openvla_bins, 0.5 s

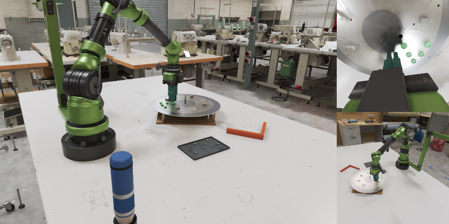R 19 -62 1111, -1 94 35, -53 29 -80, 6. Camera 401, 1 -94 -35

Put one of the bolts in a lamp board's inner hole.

129 129 128 128 128 128 0
